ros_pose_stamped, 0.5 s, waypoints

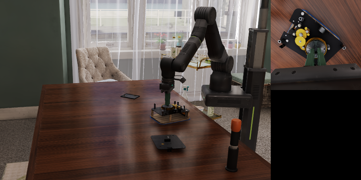R 425 405 857, -2 -4 -100, 30 95 -5, 8. Base. Camera 474 2078 1403, 8 -96 -27, -100 -8 1
pose: {position: {x: 0.4254, y: 0.4053, z: 0.8568}, orientation: {x: -0.151, y: -0.988, z: 0.023, w: 0.005}}
gripper: {position: 0.0078}
base: {forward: 0.0000, left: 0.0000, turn_left: 0.000}

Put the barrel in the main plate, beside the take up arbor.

pose: {position: {x: 0.4257, y: 0.4055, z: 0.8555}, orientation: {x: -0.151, y: -0.988, z: 0.023, w: 0.005}}
gripper: {position: 0.0000}
